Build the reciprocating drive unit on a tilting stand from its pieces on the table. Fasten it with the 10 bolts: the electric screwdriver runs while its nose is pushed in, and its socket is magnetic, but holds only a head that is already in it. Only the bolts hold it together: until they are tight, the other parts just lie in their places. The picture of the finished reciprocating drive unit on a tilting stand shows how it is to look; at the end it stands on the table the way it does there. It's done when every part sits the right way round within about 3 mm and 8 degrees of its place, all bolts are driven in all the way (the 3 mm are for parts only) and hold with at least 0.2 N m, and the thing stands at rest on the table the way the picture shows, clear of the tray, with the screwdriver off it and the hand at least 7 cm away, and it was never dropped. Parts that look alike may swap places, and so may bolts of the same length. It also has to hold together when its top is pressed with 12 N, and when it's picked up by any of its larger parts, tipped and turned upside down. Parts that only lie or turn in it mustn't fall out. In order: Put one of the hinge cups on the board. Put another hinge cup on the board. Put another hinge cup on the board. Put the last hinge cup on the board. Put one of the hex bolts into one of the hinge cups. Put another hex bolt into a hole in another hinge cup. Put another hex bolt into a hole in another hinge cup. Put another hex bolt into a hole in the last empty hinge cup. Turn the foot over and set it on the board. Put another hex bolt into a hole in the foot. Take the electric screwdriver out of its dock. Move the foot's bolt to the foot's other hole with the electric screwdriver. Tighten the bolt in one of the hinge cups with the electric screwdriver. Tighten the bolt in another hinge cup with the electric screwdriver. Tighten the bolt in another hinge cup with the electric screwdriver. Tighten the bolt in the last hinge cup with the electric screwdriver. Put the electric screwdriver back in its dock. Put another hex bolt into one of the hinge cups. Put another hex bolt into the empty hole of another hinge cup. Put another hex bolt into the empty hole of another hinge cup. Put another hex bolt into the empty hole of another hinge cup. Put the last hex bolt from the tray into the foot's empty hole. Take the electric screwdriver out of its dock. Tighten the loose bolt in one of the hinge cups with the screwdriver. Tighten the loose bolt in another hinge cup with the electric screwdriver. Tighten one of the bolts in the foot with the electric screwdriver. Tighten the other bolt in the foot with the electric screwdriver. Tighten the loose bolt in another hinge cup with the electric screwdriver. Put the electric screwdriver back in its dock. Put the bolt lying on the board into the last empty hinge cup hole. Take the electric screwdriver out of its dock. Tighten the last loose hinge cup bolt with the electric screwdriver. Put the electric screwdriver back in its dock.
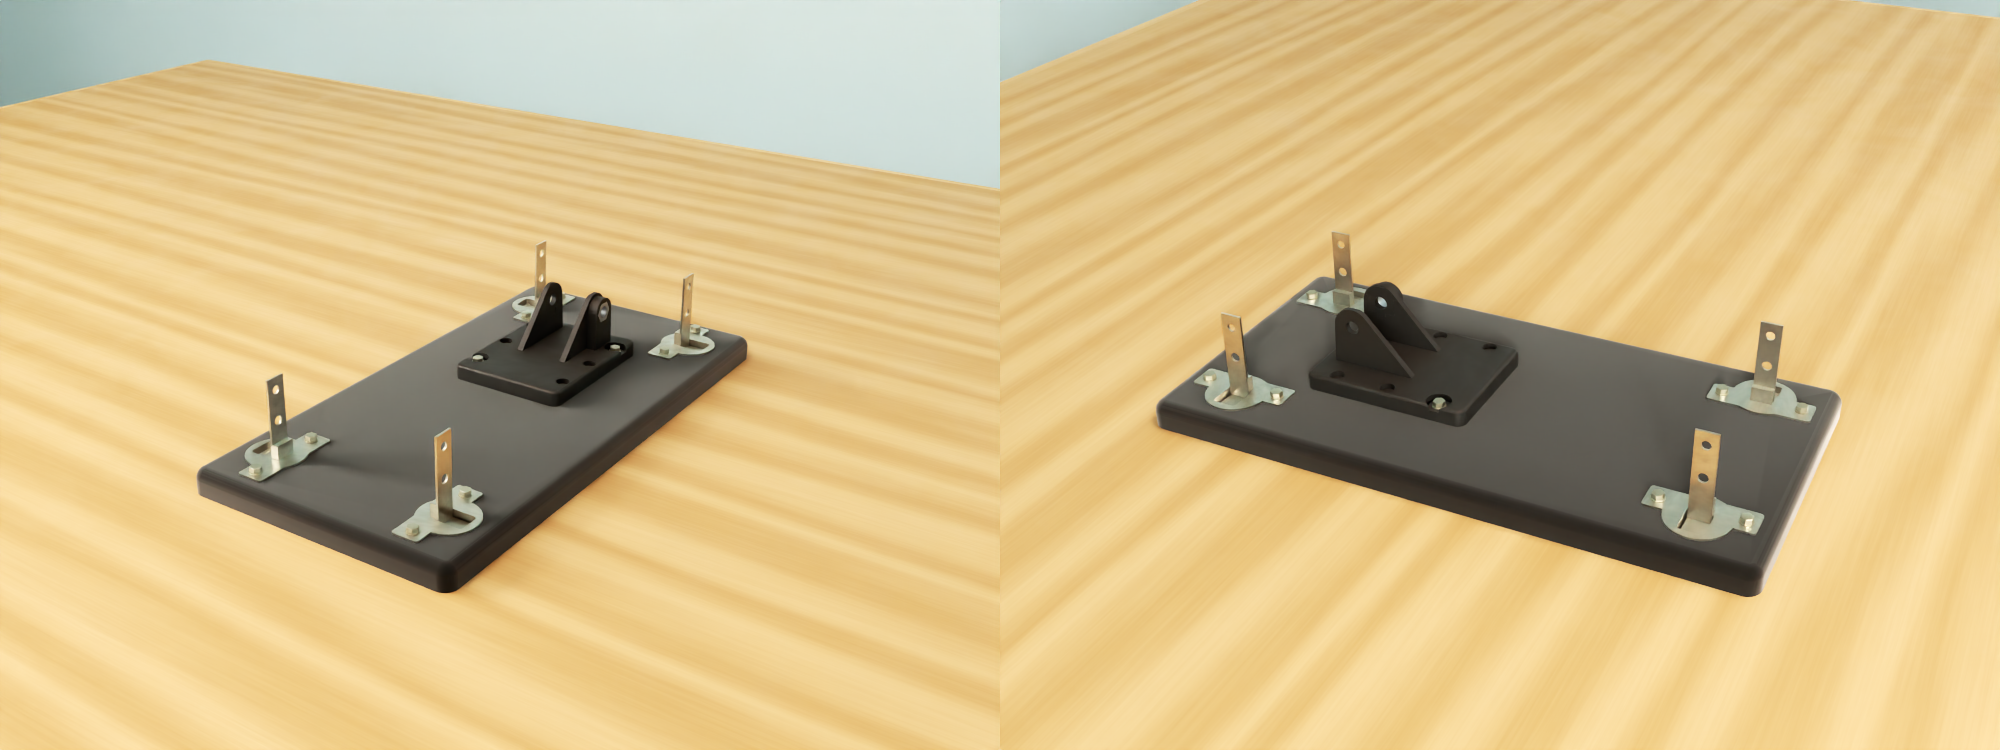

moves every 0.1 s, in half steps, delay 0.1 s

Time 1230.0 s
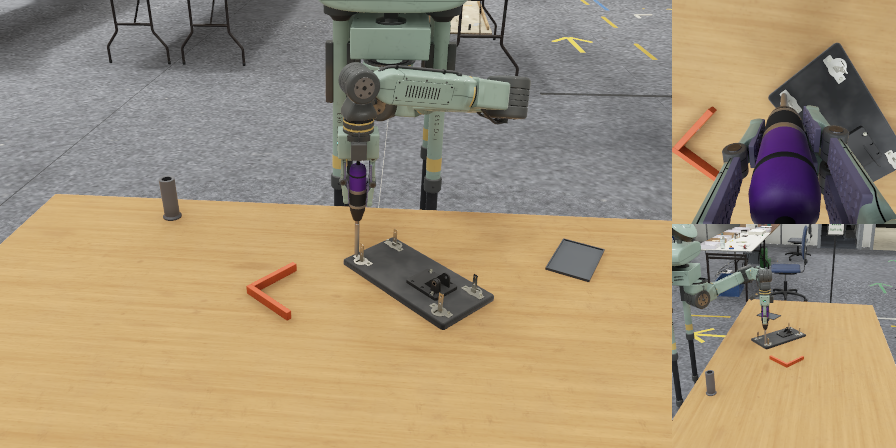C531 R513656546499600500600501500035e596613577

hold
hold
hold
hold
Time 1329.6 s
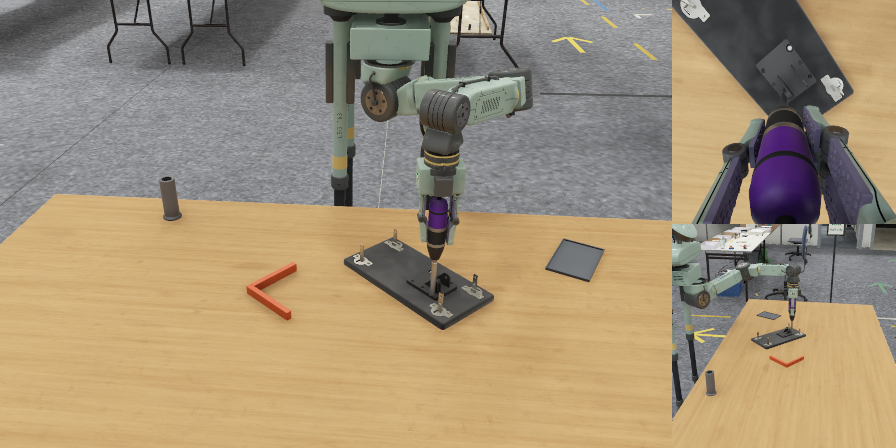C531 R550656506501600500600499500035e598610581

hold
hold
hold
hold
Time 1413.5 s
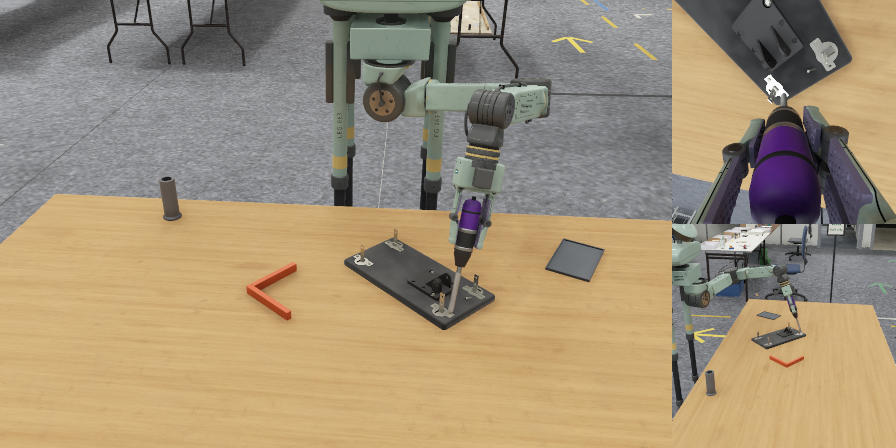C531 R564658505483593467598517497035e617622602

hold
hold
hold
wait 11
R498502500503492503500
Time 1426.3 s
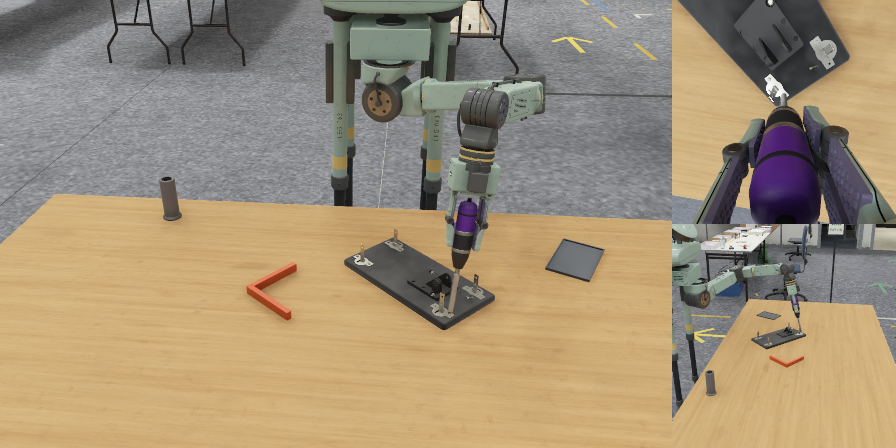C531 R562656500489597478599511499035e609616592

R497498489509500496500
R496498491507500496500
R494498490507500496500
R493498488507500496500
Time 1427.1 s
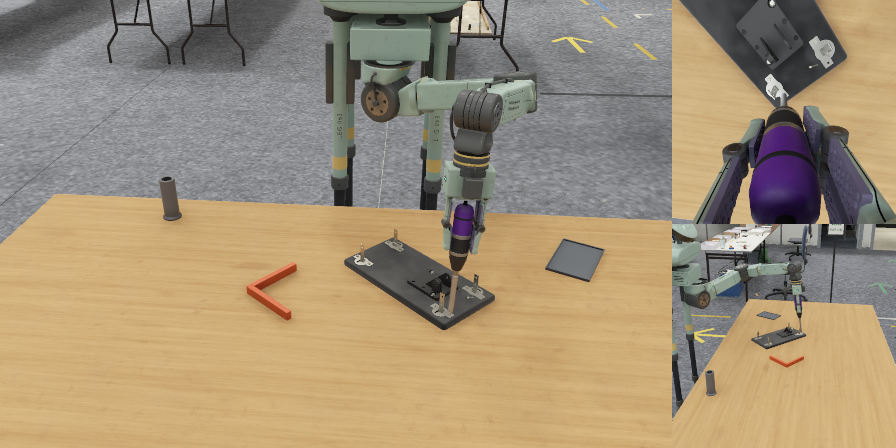C531 R560655496494599488600506500035e601612584

hold
hold
hold
hold
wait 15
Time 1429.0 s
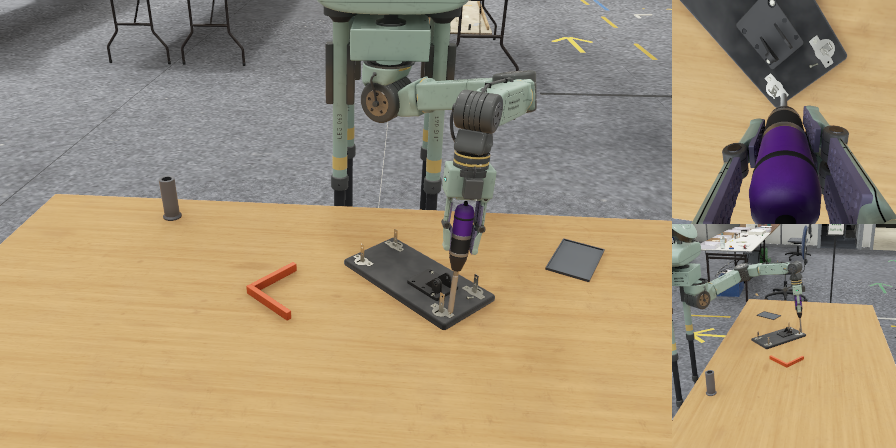C531 R560655496494599488600506500035e602612584

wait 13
R497500497502500499500
R494500492505500497500
R493498488509500496500
R493498486509500496500
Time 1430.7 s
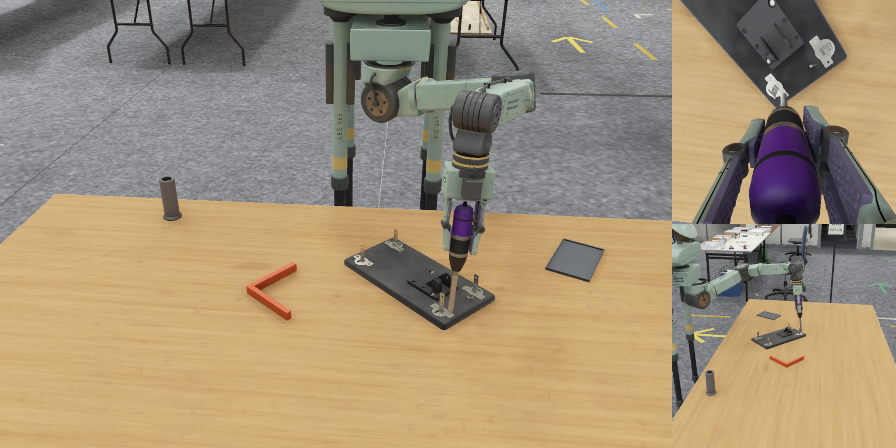C531 R559655495496600491600504500035e599612581

R493500486509500496500
R493500488507500496500
R493500488507500496500
R495500486507500496500
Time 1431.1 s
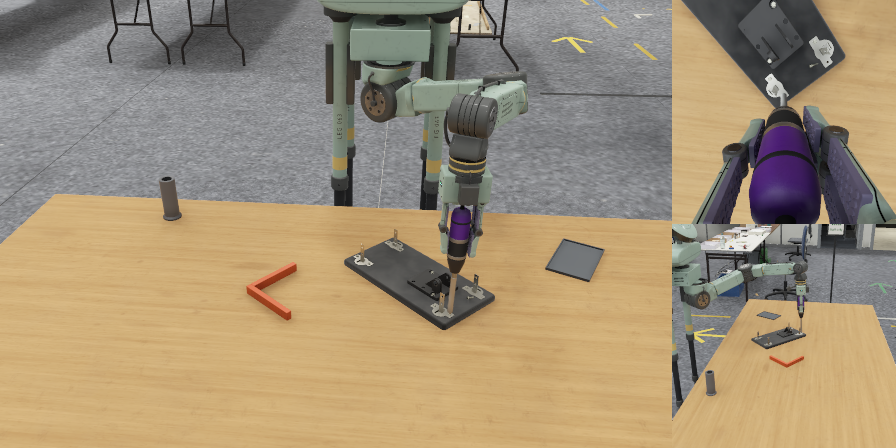C531 R558655493499600497600501500035e592611575

R496500491505500495500
R497500495
hold
hold
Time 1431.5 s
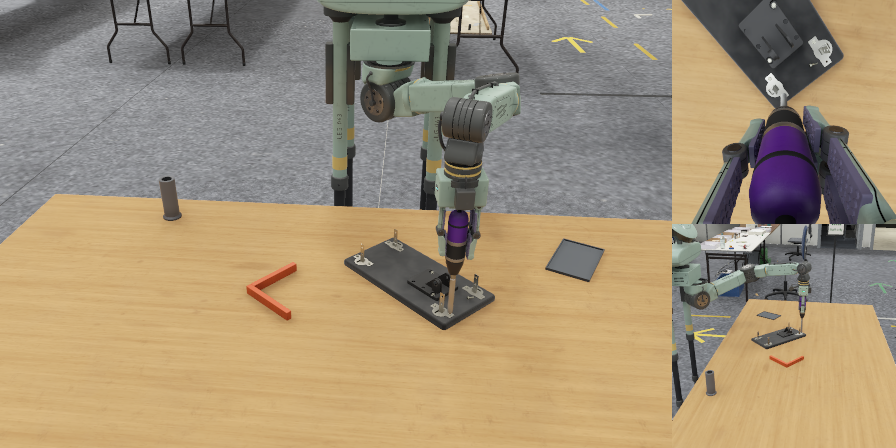C531 R557655491501600500600499500035e589610573

hold
hold
hold
hold
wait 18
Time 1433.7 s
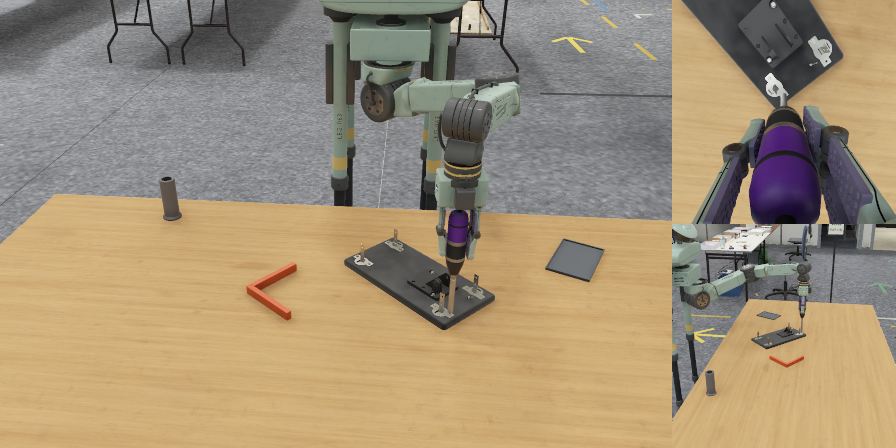C531 R557655491501600500600499500035e590610573

hold
hold
hold
hold
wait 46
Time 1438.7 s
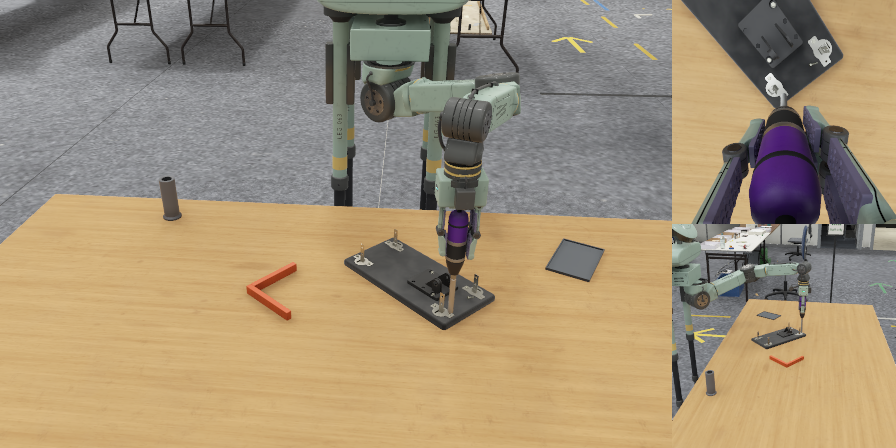C531 R557655491501600500600499500035e590610573

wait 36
R500502502
R500504502
R500506502
R500508500
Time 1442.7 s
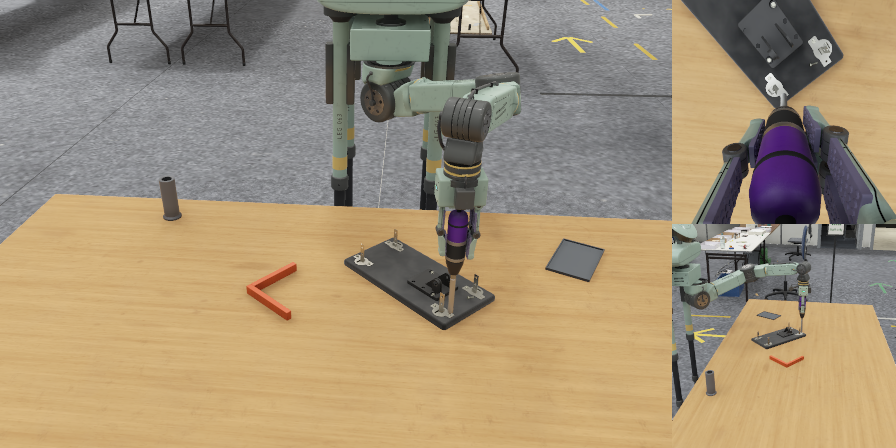C531 R557655491501600500600499500035e590611574

R502508500
hold
hold
hold
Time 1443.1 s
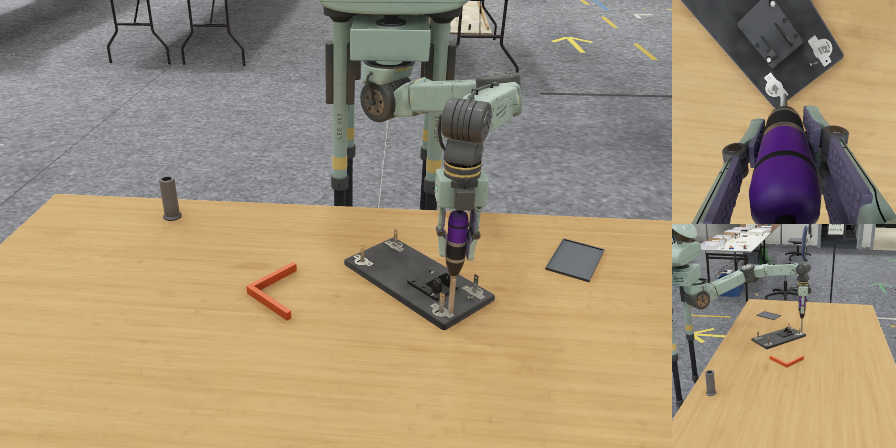C531 R557655491501600499600499500035e590611574

hold
R500504500502500500500
hold
R500500500
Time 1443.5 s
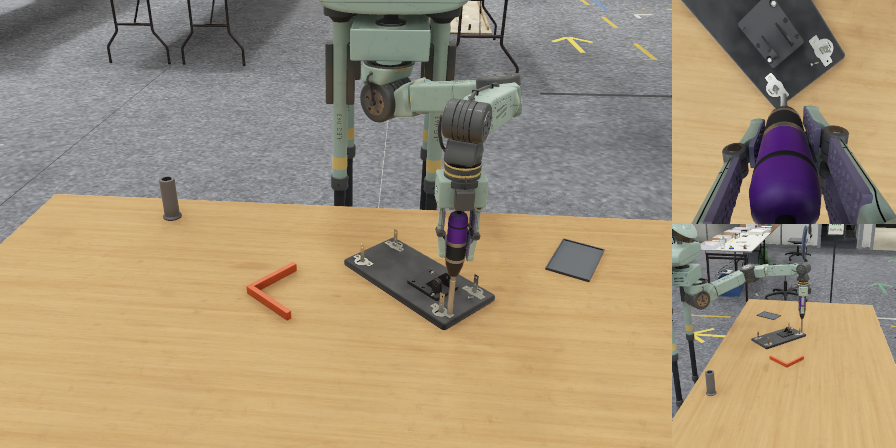C531 R557656491501600500600499500035e590611574

hold
R500498500
hold
hold
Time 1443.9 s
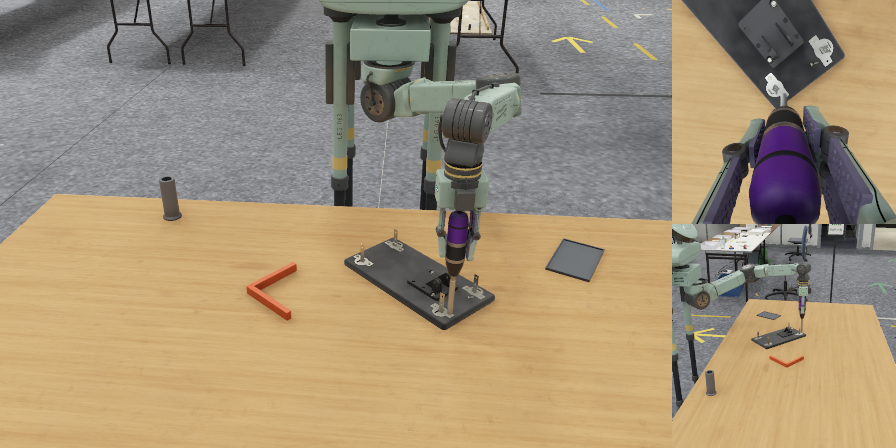C531 R557655491501600500600499500035e590611573

R500498502
hold
hold
hold
hold
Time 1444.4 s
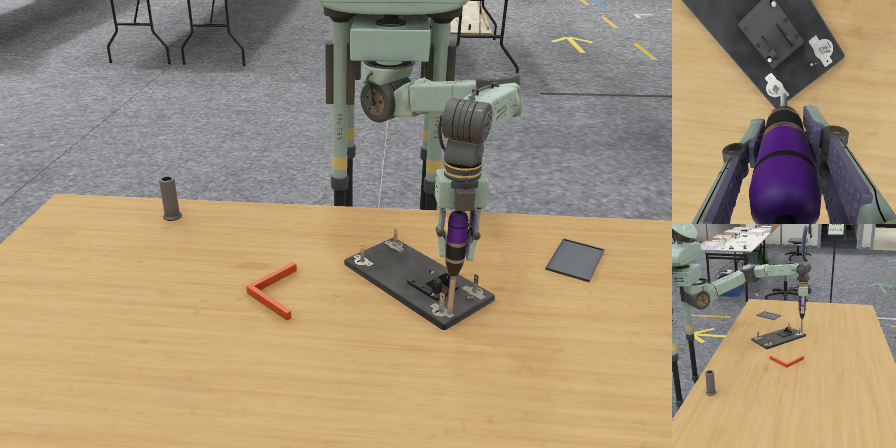C531 R557655491501600500600499500035e590611573

hold
hold
hold
hold
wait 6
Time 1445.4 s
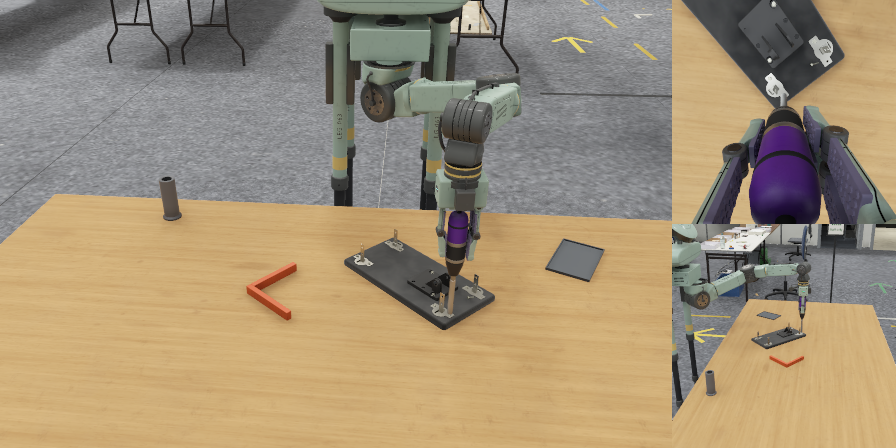C531 R557655491501600500600499500035e590611573

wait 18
R500502500
R500506500
R500508500
R500510500
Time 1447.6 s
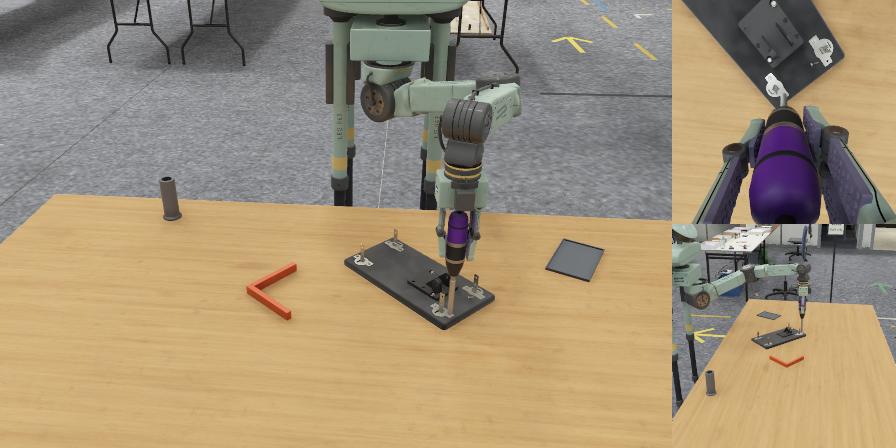C531 R557656491501600500600499500035e590611573

R500510500
R500510500
hold
hold
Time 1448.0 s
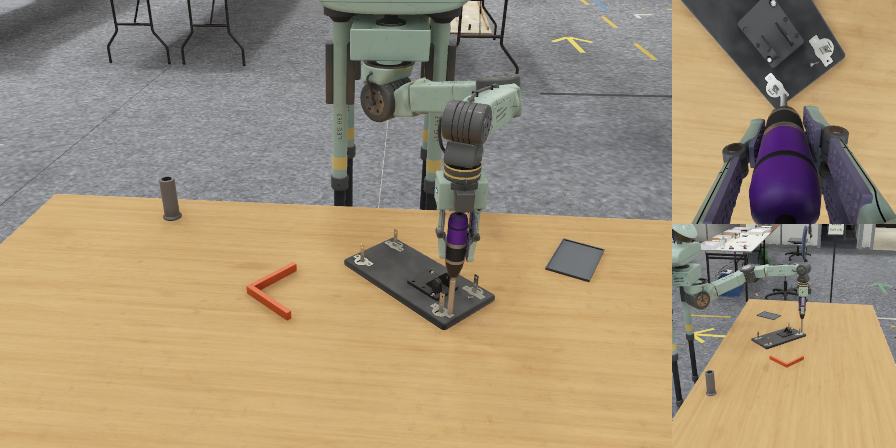C531 R557656491501600500600499500035e590612573

R500508500
R500510500
hold
R500510500
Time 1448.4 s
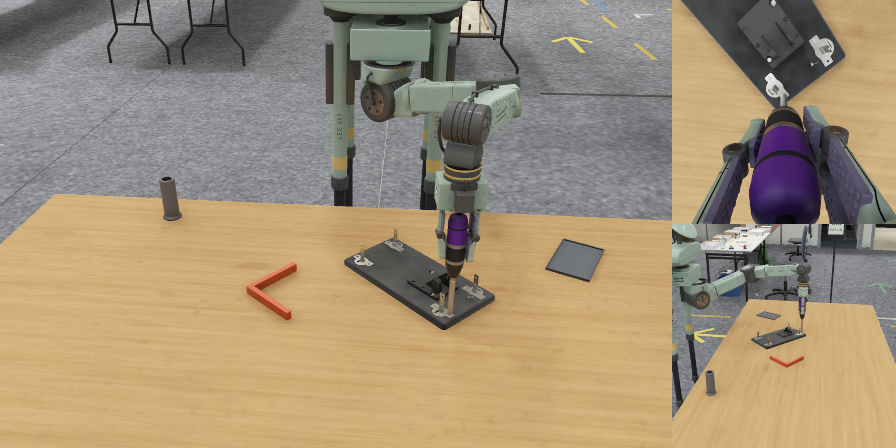C531 R557656491501600500600499500035e590612573

R500510500
hold
R500510498
hold
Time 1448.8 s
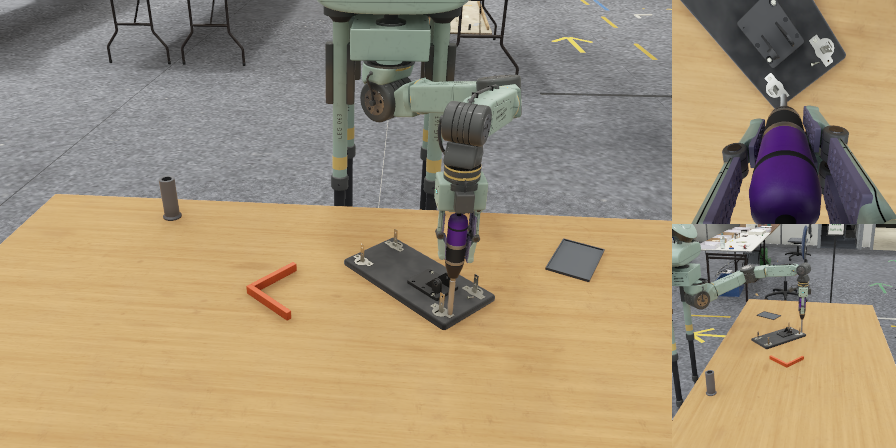C531 R557657491501600500600499500035e590612573

hold
R500508500
hold
hold
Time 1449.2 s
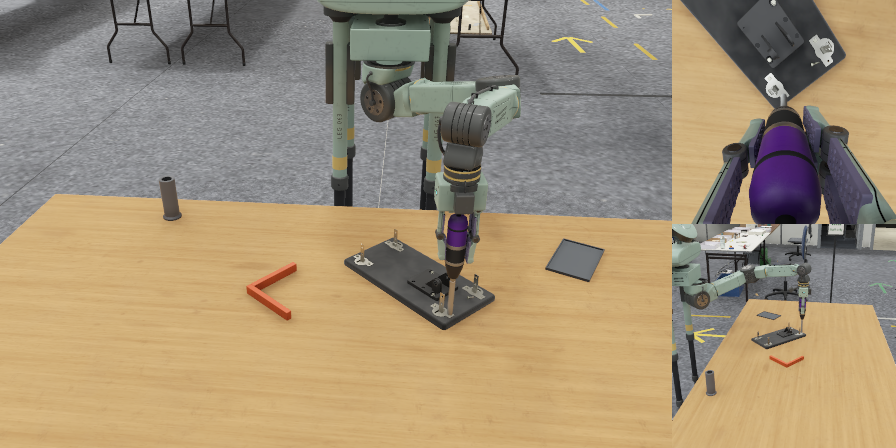C531 R557657491500600500600500500035e591612573

hold
hold
hold
hold
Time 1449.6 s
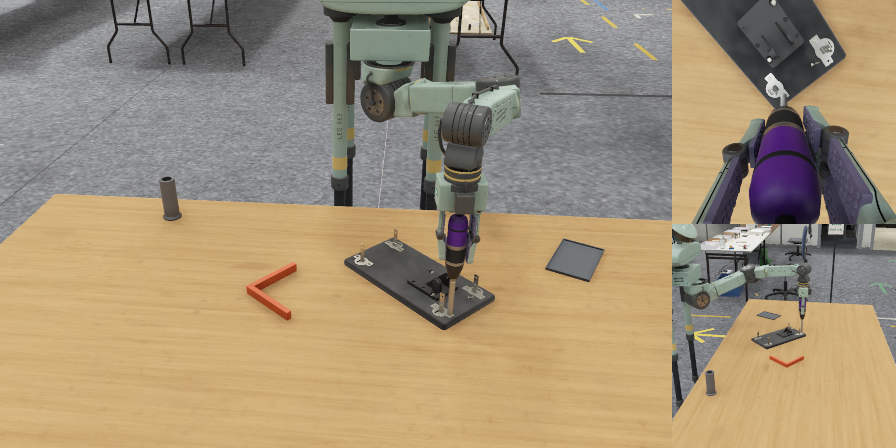C531 R557657491501600500600499500035e590612573

hold
hold
hold
hold
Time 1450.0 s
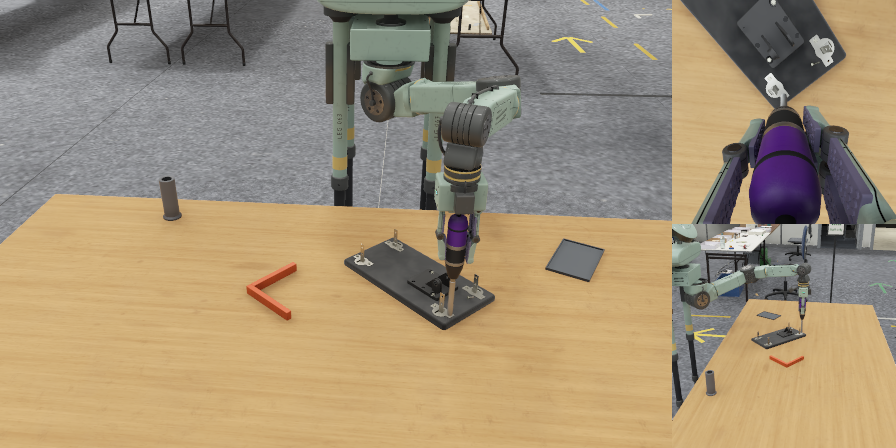C531 R557657491501600500600499500035e590612573

hold
hold
R500508500
hold
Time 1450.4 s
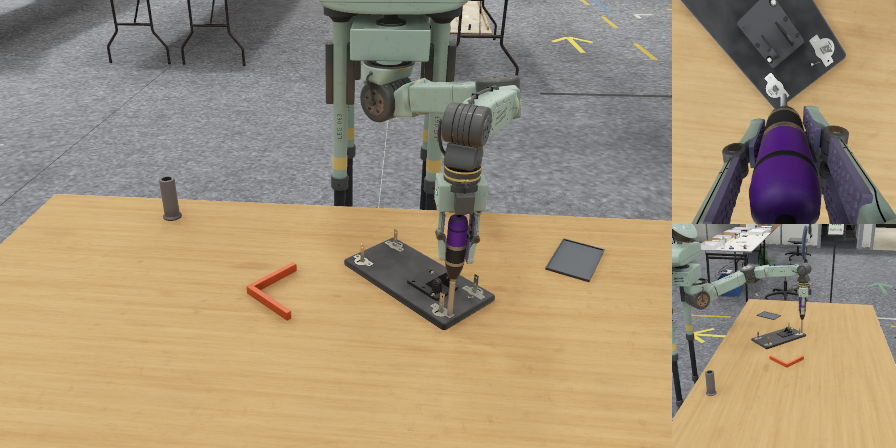C531 R557657491501600500600499500035e590612573

R500508498
hold
hold
R500508500
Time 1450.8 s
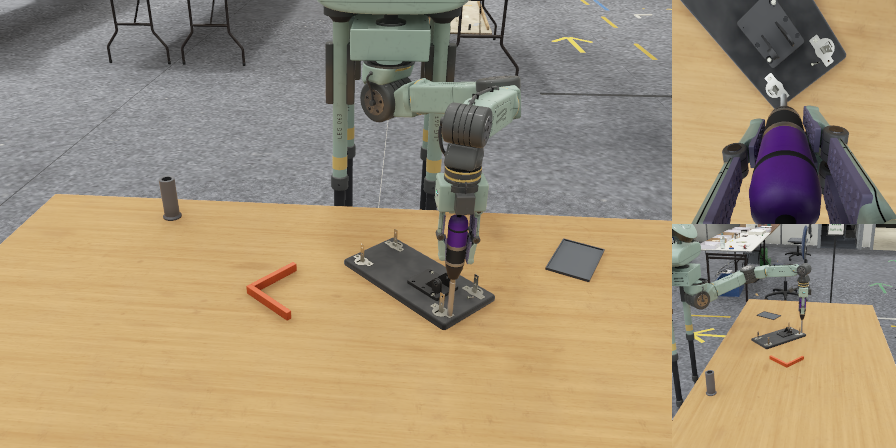C531 R557657491501600500600499500035e590612573

hold
hold
hold
hold
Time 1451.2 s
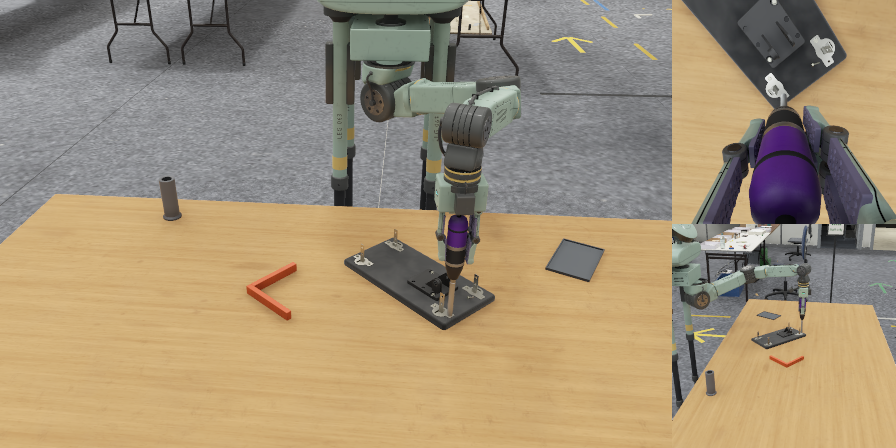C531 R557657491501600500600499500035e590612573

hold
R498508500
hold
hold
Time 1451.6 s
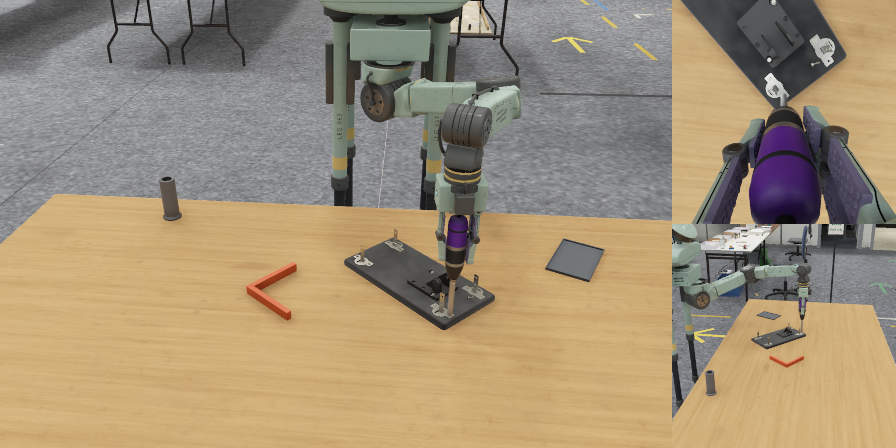C531 R557657491501600500600499500035e590612573

hold
hold
hold
hold
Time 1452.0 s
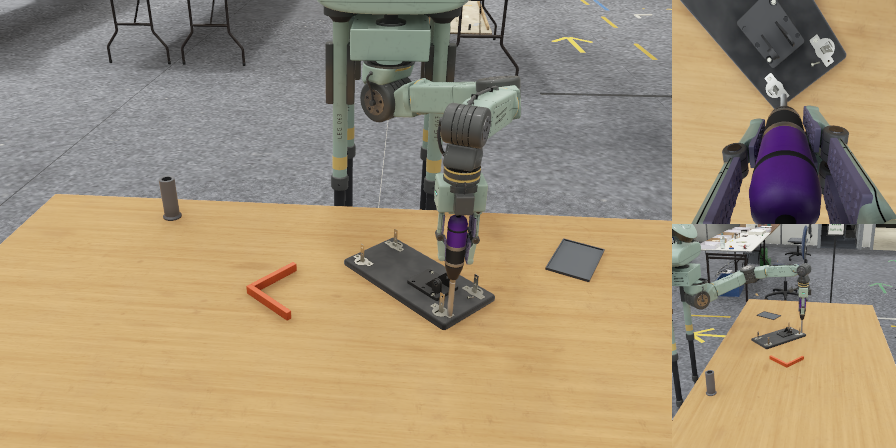C531 R557657491501600500600499500035e590612573

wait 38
R501502504496500501500e512494511
R501498513489500501500
R502498527479500501500
R503504540470500503500
